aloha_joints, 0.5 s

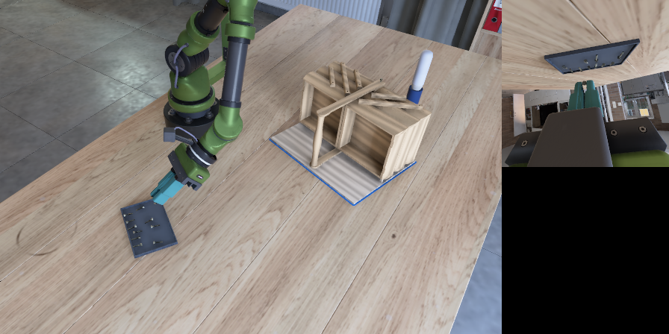R joints -2 33 -39 131 -71 41 -49, 177 -317 828, -38 -67 -63, 87 -49 0, 6. Camera 708 -728 1533, -41 59 -69, 82 57 1
[-0.031, 0.573, -0.684, 2.282, -1.241, 0.722, -0.863, 0.07]

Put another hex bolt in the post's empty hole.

[0.048, 0.299, -0.456, 2.097, -0.825, 0.992, -1.456, 0.00]
